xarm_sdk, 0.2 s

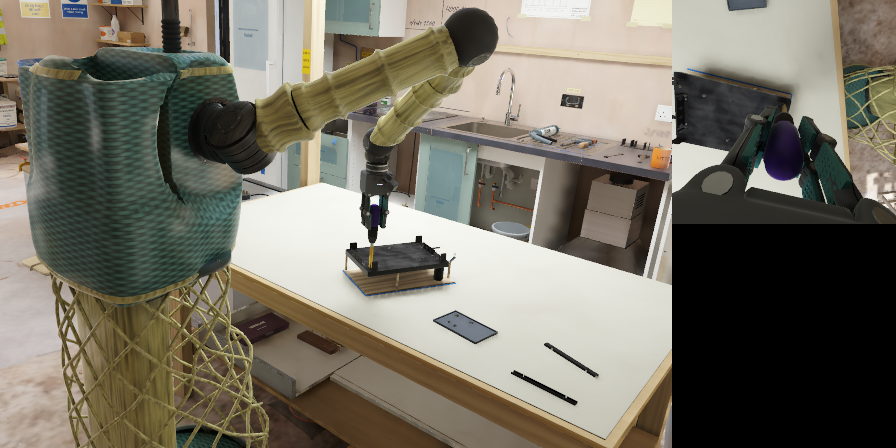R 530 -262 231, 1 0 -100, -84 54 -1, 32. Base. Camera -808 -1197 800, 73 59 -34, 64 -77 4
arm.set_servo_cartesian([529.7, -262.4, 231.4, -179.6, 0.3, -122.4])
arm.set_gripper_position(246)
base.move(0.0, 0.0, 0.0)

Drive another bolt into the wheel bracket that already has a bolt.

arm.set_servo_cartesian([529.2, -262.0, 231.1, -179.5, 0.3, -122.4])
arm.set_gripper_position(1)
